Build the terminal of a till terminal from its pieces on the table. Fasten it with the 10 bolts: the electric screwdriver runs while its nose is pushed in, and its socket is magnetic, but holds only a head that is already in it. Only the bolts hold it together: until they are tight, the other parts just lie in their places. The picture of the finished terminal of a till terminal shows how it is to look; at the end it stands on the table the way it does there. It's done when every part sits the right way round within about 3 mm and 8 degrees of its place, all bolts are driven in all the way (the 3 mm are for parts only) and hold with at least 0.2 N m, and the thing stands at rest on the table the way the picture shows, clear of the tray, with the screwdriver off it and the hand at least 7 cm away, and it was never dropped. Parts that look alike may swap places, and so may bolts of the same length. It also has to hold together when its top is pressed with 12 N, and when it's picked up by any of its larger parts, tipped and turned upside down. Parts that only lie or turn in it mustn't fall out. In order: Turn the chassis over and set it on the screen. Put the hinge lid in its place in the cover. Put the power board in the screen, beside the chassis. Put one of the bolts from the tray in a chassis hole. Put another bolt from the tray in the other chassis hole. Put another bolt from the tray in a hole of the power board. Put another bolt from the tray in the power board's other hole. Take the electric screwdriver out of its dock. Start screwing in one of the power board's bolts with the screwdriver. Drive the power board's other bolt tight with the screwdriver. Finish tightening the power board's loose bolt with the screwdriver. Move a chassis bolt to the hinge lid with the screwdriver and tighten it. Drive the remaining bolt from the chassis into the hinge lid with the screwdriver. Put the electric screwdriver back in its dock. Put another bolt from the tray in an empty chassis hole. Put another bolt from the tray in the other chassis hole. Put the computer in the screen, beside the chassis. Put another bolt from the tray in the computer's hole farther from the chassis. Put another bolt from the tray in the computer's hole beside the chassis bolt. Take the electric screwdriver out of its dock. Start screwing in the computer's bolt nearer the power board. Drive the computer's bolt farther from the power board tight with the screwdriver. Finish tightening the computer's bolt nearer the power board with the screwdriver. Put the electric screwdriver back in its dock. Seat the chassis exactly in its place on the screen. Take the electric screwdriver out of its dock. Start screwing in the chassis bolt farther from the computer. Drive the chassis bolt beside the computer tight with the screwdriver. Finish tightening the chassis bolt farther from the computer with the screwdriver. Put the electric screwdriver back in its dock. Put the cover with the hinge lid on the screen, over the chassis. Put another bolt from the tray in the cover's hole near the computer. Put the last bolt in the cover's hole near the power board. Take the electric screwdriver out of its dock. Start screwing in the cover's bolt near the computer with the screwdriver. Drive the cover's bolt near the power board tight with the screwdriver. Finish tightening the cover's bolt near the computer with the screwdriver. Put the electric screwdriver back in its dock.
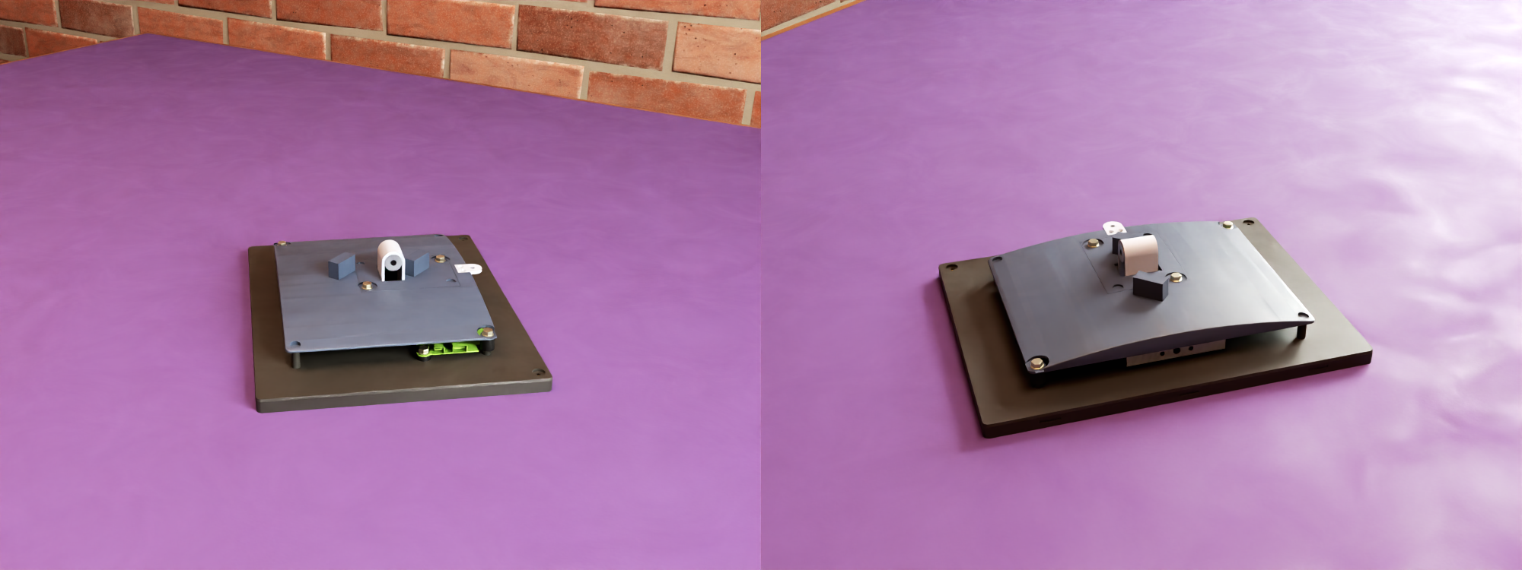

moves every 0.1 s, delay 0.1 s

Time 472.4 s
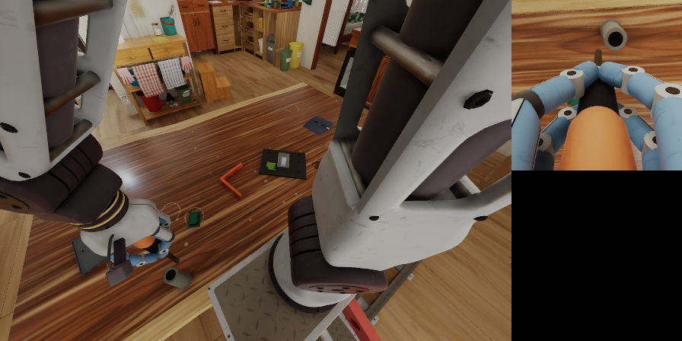C550 R449593284502600499411501454000t519495647i518509646m482509647r482493646e517466276 E466550

R526507545499515495500
R526507547498516495500
R526507550497517495500
R527506552497517495500
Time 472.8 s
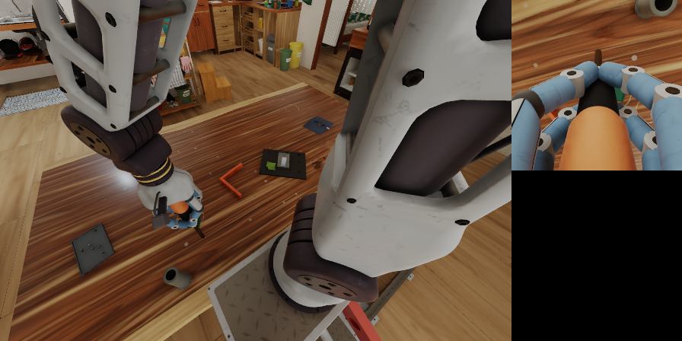C550 R460596303508599493403506475000t519495646i518509646m482509647r482493646e516467280 E466550

R528506553497517495500
R528505553497517496500
R528507552496517497500
R529509550496517497500
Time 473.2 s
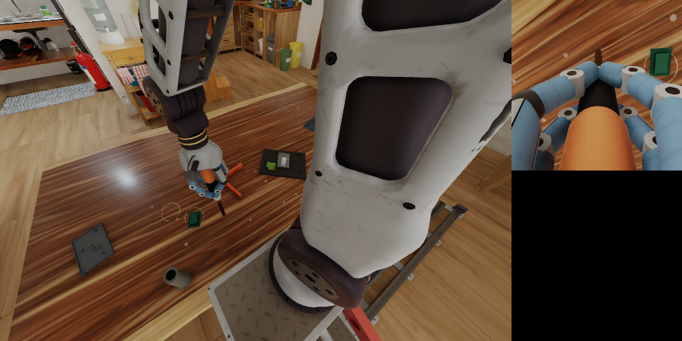C550 R472599324510598485401510499000t519495646i518509646m482509647r482493646e512468290 E466550

R531509550496517497500
R532506551495517498500
R535506552495517498500
R537507553495517499500
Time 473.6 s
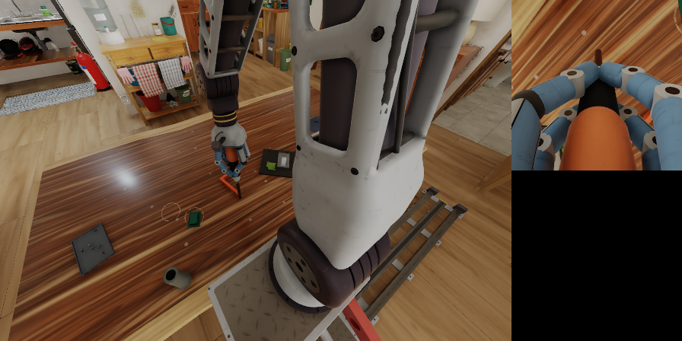C550 R486602345507596475403513522000t519495646i518509646m482509647r482493646e511472305 E466550

R540508553495517500500
R542508554495517500500
R541509554495517500500
R539511555495517501500
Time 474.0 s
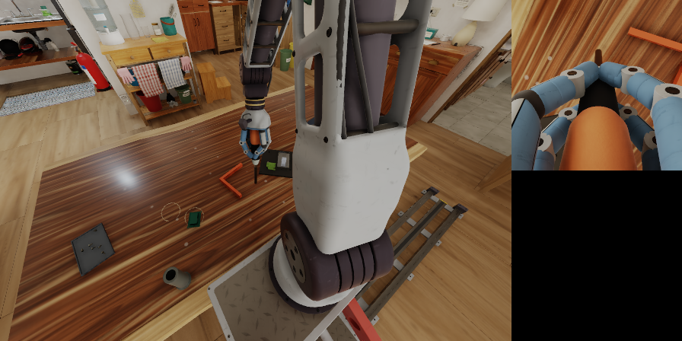C550 R502606366499594466412515544000t519495646i518509646m482509647r482494646e517479324 E466550

R539511552495516502500
R539511549496514502500
R537511545498511502500
R534513543499508501500
